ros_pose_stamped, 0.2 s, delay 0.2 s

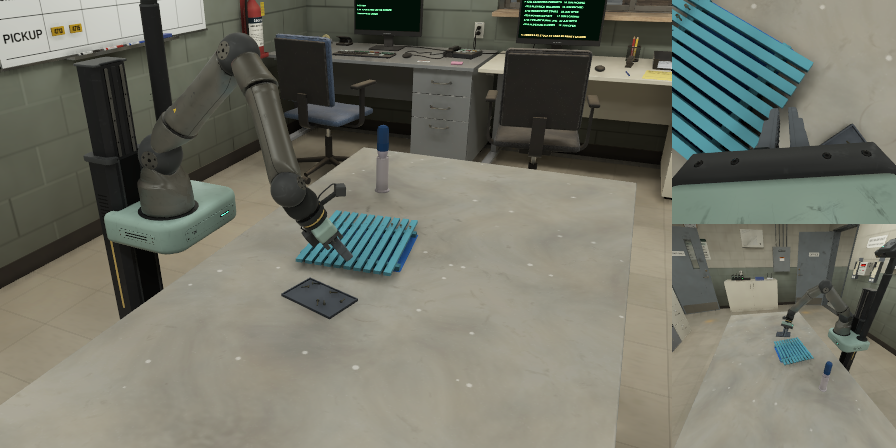R 609 -44 66, 40 42 -81, 72 -69 -1, 11. Base. Camera 1154 -1168 725, -41 81 -42, 90 44 -2
pose: {position: {x: 0.6087, y: -0.0436, z: 0.0656}, orientation: {x: -0.877, y: -0.371, z: -0.280, w: 0.122}}
gripper: {position: 0.0110}
base: {forward: 0.0000, left: 0.0000, turn_left: 0.000}

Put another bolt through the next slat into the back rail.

pose: {position: {x: 0.6088, y: -0.1039, z: 0.0553}, orientation: {x: -0.867, y: -0.275, z: -0.397, w: 0.126}}
base: {forward: 0.0000, left: -0.0001, turn_left: 0.000}
